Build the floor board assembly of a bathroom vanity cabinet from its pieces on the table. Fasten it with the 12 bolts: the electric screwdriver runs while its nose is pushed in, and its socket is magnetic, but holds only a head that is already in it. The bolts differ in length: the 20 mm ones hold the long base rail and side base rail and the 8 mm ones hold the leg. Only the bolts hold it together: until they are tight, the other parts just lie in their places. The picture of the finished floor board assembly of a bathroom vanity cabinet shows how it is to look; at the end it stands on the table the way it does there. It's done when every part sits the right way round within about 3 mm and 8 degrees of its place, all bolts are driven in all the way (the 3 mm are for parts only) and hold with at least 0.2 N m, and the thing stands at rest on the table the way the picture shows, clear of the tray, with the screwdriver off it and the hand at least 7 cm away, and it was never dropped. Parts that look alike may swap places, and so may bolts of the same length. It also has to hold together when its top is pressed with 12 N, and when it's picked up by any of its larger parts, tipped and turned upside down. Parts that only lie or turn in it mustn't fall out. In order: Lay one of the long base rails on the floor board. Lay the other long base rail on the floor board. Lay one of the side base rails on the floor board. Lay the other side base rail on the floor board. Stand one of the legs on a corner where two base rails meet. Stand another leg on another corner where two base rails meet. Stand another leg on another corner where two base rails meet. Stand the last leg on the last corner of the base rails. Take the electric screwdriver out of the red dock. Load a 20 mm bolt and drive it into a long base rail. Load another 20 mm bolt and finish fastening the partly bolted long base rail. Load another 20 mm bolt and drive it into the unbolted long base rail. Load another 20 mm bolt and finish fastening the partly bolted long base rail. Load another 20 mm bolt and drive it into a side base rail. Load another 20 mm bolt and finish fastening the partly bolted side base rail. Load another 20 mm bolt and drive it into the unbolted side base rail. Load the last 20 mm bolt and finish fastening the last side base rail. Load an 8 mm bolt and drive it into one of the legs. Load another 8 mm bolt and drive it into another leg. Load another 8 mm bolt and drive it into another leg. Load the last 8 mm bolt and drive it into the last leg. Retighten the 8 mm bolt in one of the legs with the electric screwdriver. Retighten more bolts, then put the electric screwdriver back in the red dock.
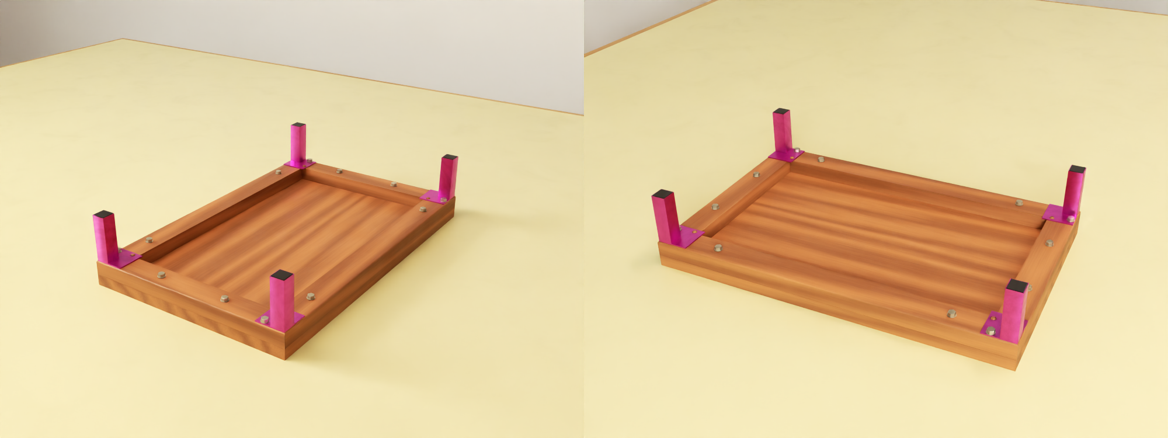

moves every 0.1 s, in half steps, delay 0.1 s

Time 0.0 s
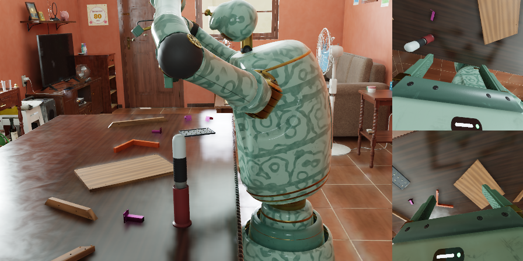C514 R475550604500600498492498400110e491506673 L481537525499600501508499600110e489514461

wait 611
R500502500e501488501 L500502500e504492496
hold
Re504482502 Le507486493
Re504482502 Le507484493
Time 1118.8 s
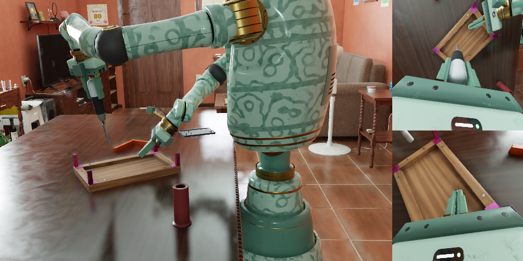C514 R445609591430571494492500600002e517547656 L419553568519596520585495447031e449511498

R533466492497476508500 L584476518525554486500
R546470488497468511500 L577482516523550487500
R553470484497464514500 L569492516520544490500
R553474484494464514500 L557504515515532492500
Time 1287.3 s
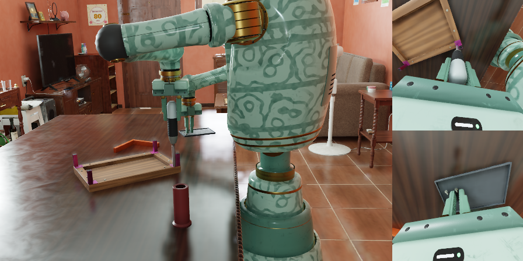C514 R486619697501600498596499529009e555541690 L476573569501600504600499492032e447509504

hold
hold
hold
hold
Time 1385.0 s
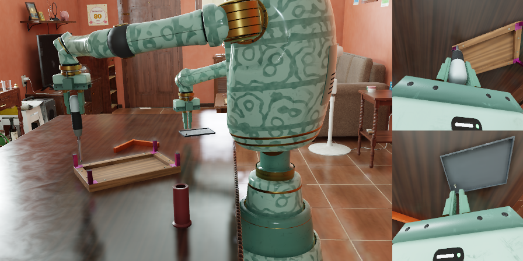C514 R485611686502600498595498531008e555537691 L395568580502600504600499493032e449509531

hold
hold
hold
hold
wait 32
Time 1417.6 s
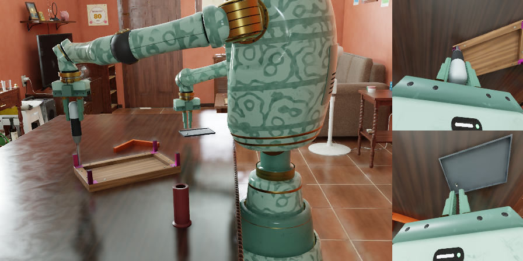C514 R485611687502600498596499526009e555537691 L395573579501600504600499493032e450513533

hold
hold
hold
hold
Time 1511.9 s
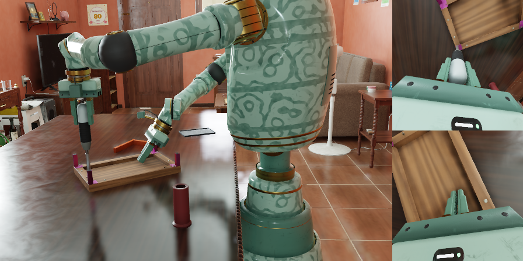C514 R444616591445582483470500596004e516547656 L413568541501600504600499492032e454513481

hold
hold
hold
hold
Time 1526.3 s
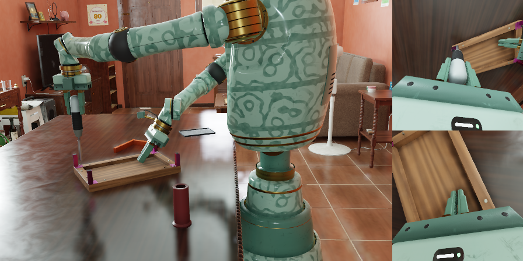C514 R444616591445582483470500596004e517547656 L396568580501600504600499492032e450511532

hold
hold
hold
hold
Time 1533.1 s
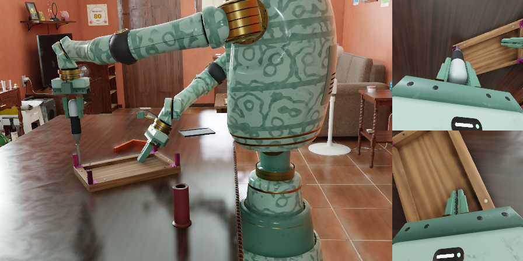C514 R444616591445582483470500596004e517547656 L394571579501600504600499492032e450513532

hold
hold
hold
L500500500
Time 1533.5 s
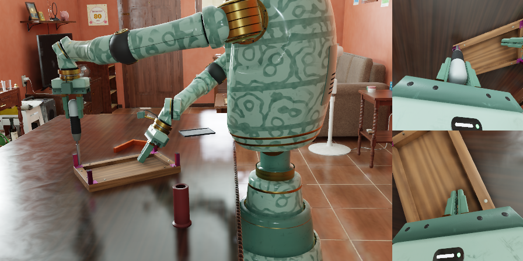C514 R444616591445582483470500596004e517547656 L394571579501600504600499492032e450513532

L500506500
L500510500
L500514500
L500514500
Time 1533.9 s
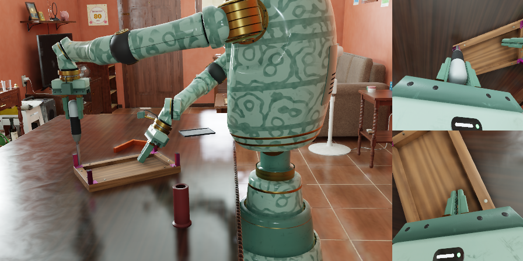C514 R444616591445582483470500596004e517547656 L394572579501600504600499492032e450513533

hold
hold
L501508499
L501510499
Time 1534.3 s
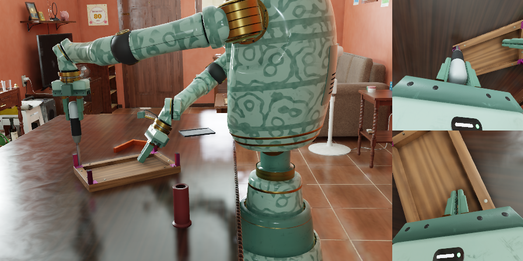C514 R444616591445582483470500596004e517547656 L394573579501600504600499492032e451513533

hold
L500510500
L500512500
hold
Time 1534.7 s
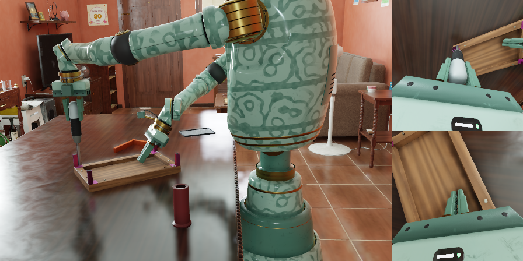C514 R444616591445582483470500596004e517547656 L394573579501600504600499492032e451513533

hold
hold
hold
hold
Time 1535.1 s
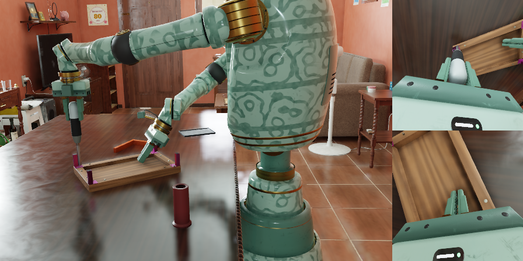C514 R444616591445582483470500596004e517547656 L394573579501600504600499492032e451513533

hold
hold
hold
hold
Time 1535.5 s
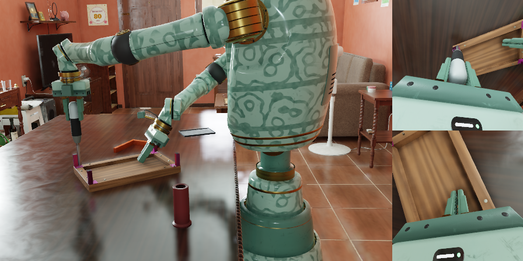C514 R444616591445582483470500596004e517547656 L394573579501600504600499492032e451513534

hold
R500504500
R500498500
R503490494501498499500
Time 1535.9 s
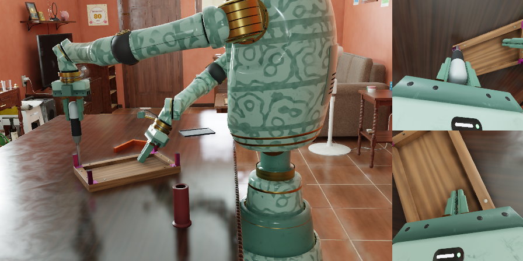C514 R444616591445582483470500596004e517547656 L394573579501600504600499492032e451513534

R508484485501494499500
R514484471500488500500
R520488457500482500500
R526496449499478499500
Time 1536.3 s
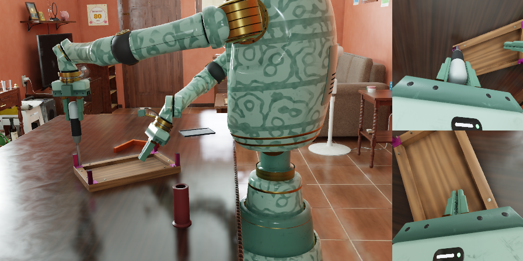C514 R446613588446582481466500594004e516546656 L394573579501600504600499492032e451513534

R528502447499478499500
R523508457500482500500
R515512472500488500500
R508514485500494500500
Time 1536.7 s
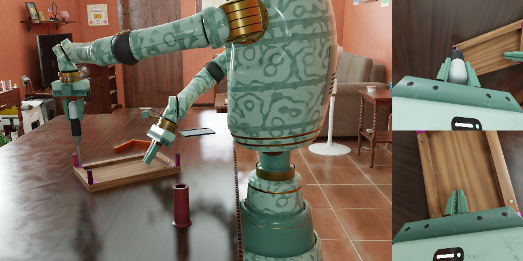C514 R452613577450582473452500588004e514546653 L394573579501600504600499492032e451513534

R502514493
R500510497
R500506500
hold
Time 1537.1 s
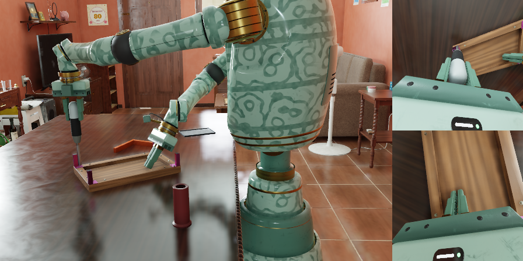C514 R453616575451582472449500586004e514547651 L394573579501600504600499492032e451513534

hold
hold
hold
hold
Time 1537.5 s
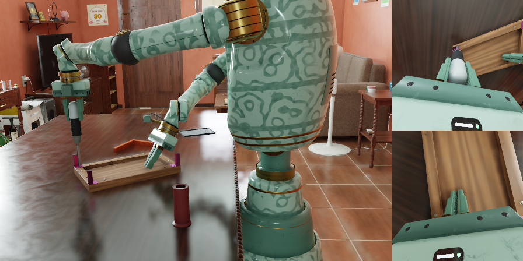C514 R453616575450582471449500586004e514547651 L394573579501600504600499492032e451513534

hold
hold
hold
hold
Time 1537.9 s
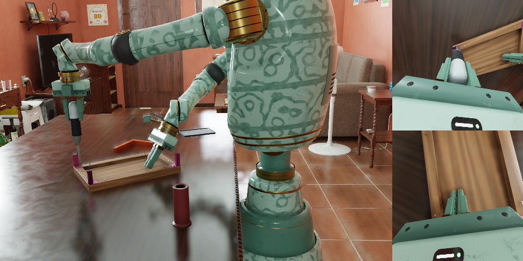C514 R453616575450582471449500586004e514547651 L394573579501600504600499492032e451513534

hold
L501506499
L504470499
L507432499
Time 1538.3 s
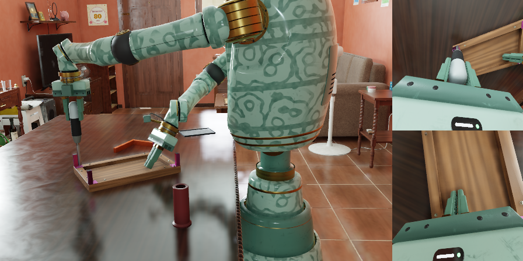C514 R453616575450582471449500586004e514547651 L394573579501600504600499492032e450513533

L518422505
L531436513
L549458523
L565480533
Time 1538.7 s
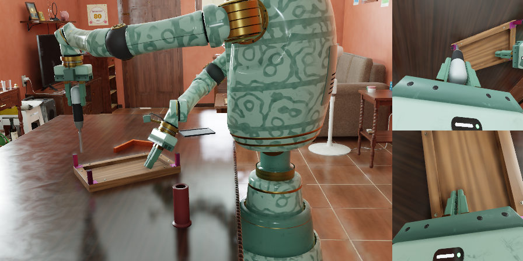C514 R453616575451582471449500586004e514547651 L398559580501600504600499492032e448509528

L578490537
L585494539
L587496539
L588498536
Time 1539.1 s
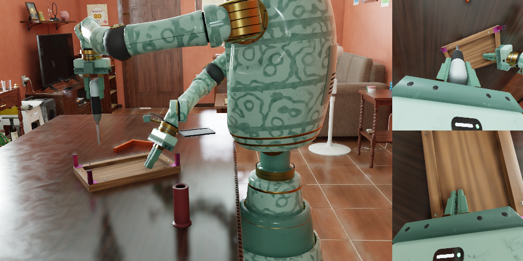C514 R453616575451582471449500586004e514547651 L414556588501600504600500492032e448509524

L586498538
L587500539
L586498541
L584496542
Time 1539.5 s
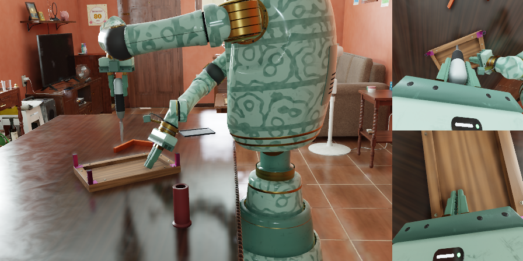C514 R453616575451582471449500586004e514547651 L432556596501600504600500492032e448509525

L583496541
L583498538
L576502533
L563506527
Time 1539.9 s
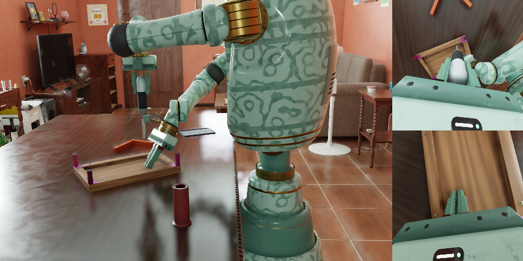C514 R453616575451582471449500586004e514547651 L450556605501600504600499492032e449508532

L543520517
L525534510
L511542503
L503538500
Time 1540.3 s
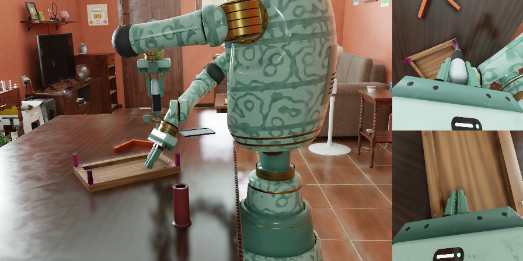C514 R453616575451582471449500586004e514547651 L460561609501600504600499492032e451510537

L500528500
L500516500
L500508500
L500500500
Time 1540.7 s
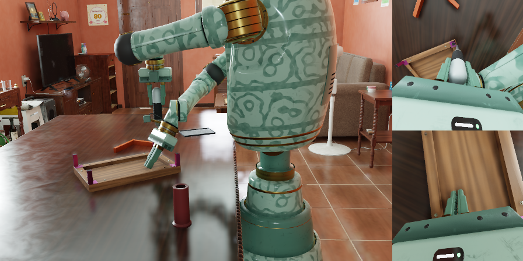C514 R453616575451582471449500586004e514547651 L461568609501600504600499492032e452515537

hold
hold
hold
hold
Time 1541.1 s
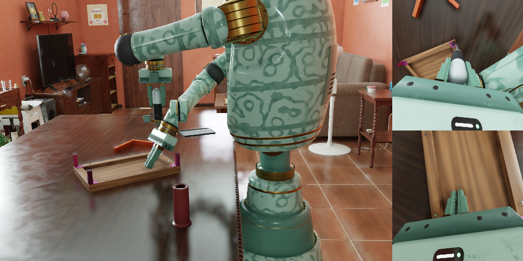C514 R453616575451582471449500586004e514547651 L461568609501600504600499492032e452515537

hold
hold
hold
hold
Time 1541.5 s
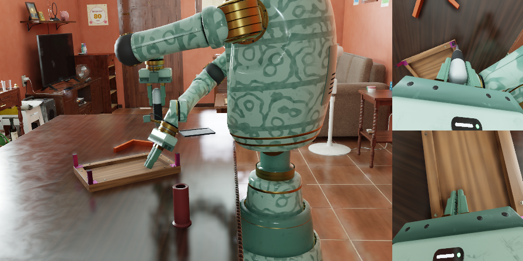C514 R453616575451582471449500586004e514547651 L461568609501600504600499492032e452515537

hold
hold
hold
hold
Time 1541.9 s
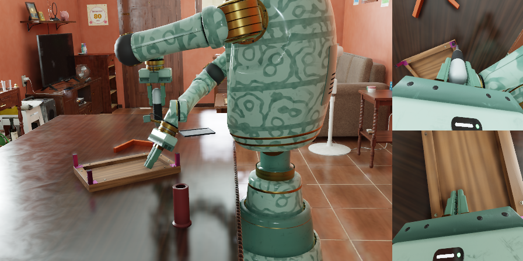C514 R453616575451582471449500586004e514547651 L461568609501600504600499492032e452515537

hold
hold
hold
hold
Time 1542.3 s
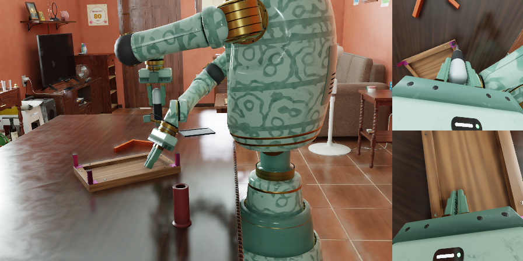C514 R453616575451582471449500586004e514547651 L461568609501600504600499492032e452515537

hold
hold
hold
hold
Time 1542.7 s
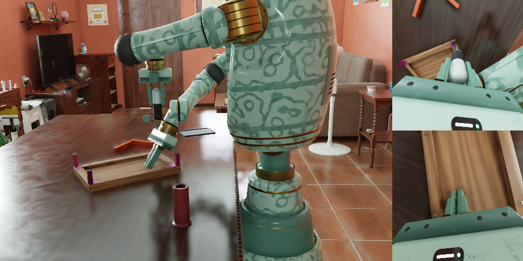C514 R453616575451582471449500586004e514547651 L461568609501600504600499492032e452515537

hold
hold
hold
hold
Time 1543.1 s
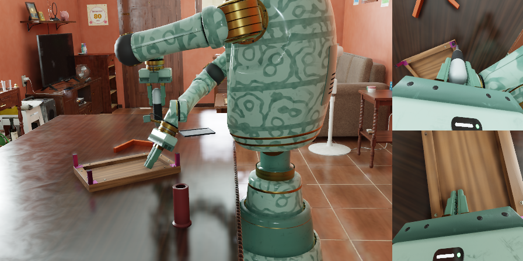C514 R453616575451582471449500586004e514547651 L461568609501600504600499492032e452515537

hold
hold
hold
hold
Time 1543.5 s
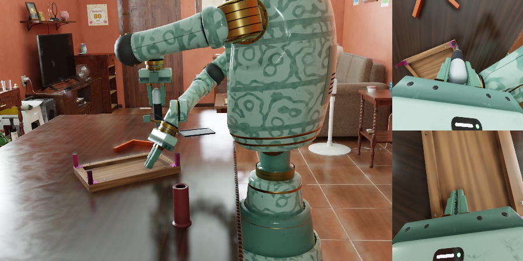C514 R453616575451582471449500586004e514547651 L461568609501600504600499492032e452515537

hold
hold
hold
hold
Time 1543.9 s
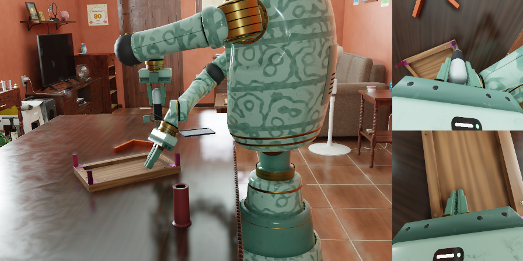C514 R453616575451582471449500586004e514547651 L461568609501600504600499492032e452515537

hold
hold
hold
hold
